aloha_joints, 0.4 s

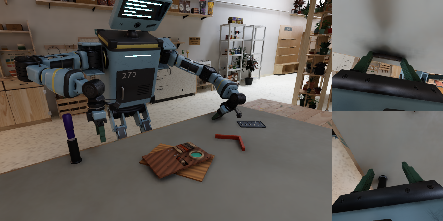R joints 105 65 -102 112 -99 76 -37, 429 -339 122, -1 0 -100, 100 -7 -1, 76. L joints 76 47 -76 57 87 -109 14, 397 443 20, -67 -5 -74, 8 -100 0, 76. Torso joints 456. Base. Camera 1213 -500 472, -80 51 -31, 55 83 -3
[1.320, 0.817, -1.324, 0.998, 1.513, -1.895, 0.248, 0.69, 1.832, 1.136, -1.778, 1.962, -1.720, 1.320, -0.651, 0.69, 0.456, 0.000, 0.000, 0.000]

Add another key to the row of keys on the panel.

[1.309, 0.947, -1.315, 1.317, 1.427, -1.792, 0.231, 0.58, 1.833, 1.136, -1.778, 1.962, -1.720, 1.320, -0.651, 0.69, 0.456, 0.000, 0.000, 0.000]
